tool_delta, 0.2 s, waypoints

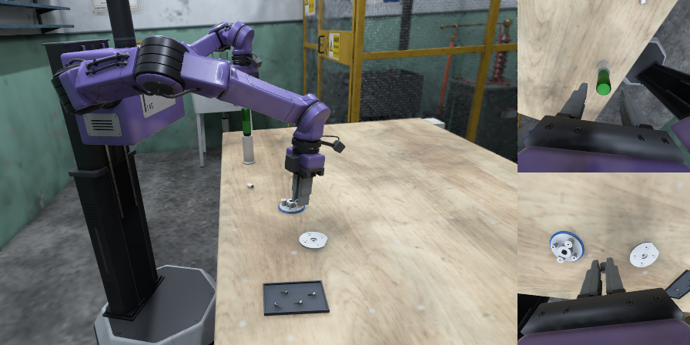R 83 404 789, -11 99 -6, 48 0 -88, 13. L -60 242 1230, 0 100 0, -92 0 -39, 58. Camera 469, -2 38 92, 100 5 0

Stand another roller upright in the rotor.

R528441501496488475495 L500500500
